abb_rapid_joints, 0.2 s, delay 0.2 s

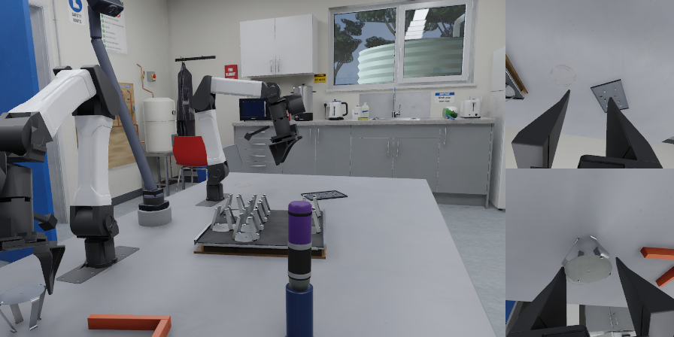R joints -77 -12 130 45 82 -21, 121 -537 58, 20 -26 -94, 81 58 1, 75. L joints -11 -10 107 68 87 -10, 301 345 146, 26 0 -97, 0 100 -1, 57. Camera 672 -941 344, -34 93 -16, 94 34 -3
T_ROB_R: MoveAbsJ [-77.3,-12.3,129.6,44.9,82.3,-21.4], vmax, fine, tool0;
T_ROB_R: g_MoveTo 74.7;
T_ROB_L: MoveAbsJ [-10.8,-9.9,107.2,68.1,87.0,-10.2], vmax, fine, tool0;
T_ROB_L: g_MoveTo 56.7;

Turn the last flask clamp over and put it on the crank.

T_ROB_R: MoveAbsJ [-77.3,-12.2,129.7,44.2,82.4,-21.2], vmax, fine, tool0;
T_ROB_R: g_MoveTo 61.8;
